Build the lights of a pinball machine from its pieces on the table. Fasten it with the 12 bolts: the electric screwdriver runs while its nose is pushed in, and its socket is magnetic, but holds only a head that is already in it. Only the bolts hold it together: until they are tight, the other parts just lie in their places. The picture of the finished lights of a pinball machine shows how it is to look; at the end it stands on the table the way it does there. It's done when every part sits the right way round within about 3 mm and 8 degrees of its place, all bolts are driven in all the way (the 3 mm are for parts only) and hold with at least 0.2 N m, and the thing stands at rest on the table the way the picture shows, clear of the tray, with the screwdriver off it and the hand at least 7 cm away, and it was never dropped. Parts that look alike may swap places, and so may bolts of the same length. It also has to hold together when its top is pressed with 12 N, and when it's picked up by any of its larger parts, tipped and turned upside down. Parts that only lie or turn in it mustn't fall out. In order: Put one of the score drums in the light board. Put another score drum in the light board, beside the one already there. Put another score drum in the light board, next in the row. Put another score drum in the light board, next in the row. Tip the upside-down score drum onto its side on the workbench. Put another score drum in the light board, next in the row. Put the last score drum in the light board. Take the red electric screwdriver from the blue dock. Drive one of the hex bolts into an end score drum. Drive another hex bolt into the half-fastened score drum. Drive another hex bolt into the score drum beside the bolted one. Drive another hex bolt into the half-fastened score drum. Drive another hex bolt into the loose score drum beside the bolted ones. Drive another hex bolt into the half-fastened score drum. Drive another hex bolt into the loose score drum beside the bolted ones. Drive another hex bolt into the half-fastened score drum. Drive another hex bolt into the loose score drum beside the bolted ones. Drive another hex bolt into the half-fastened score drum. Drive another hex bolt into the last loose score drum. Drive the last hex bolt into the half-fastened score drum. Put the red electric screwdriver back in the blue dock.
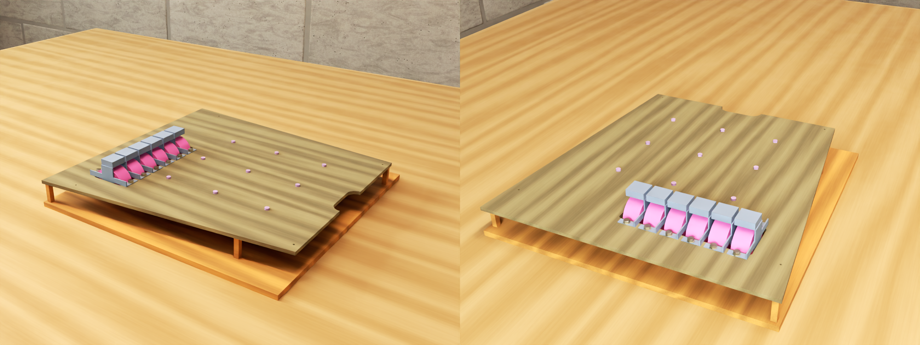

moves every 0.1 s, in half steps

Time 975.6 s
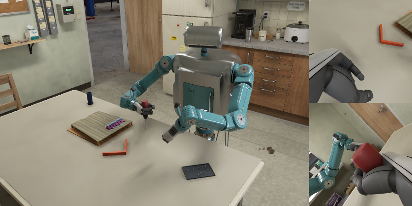C525 R498668581600502493493507400000t535565602i520539566m505539566e466676679 L516682532508568573578450537014t515474624i515432625m507456574e593662533

B502509507
B505522515
Rm501508492 B508536524
B510547531
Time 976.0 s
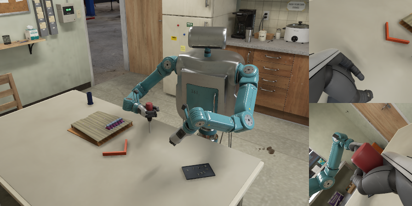C525 R507668572600502497497507400000t534565602i520539566m505539566e471676668 L526682524506568573576450541014t515474624i515432625m507456574e604662528

B511555536
B511559539
Rt500503498 B511560540
B510557539
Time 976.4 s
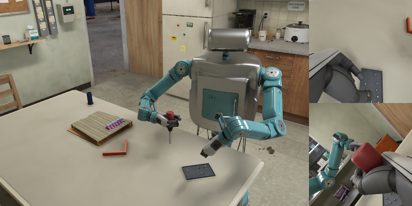C525 R535668545600502509509507401000t534565602i520539566m506539566e488676637 L560682500497568573571450549014t515474624i515432625m507456574e636662513

B509551535
B508542529
Rm500508492 B507531521
B504518513
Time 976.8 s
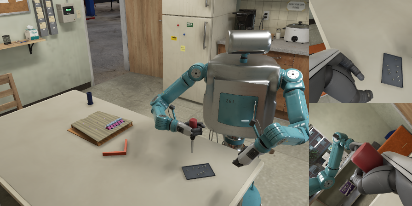C525 R559668528598502518518507402000t535565602i520539566m506539566e503676615 L588682485490568573566450556014t515474624i515432625m507456574e662662505

hold
hold
hold
Rt499502499
